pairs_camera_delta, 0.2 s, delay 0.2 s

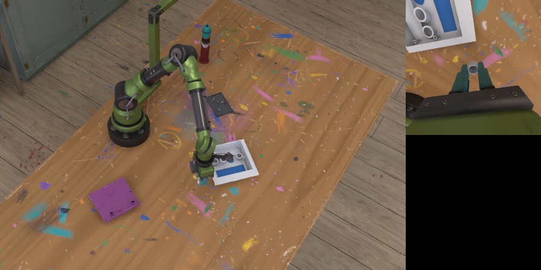R -4 159 1823, -6 58 81, 31 78 -54, 24. Camera 1657, 6 -58 -81

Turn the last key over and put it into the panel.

position x=+59 y=-52 z=+43 rotation rx=+0.0 ry=+0.3 rz=+0.4 grip=-5
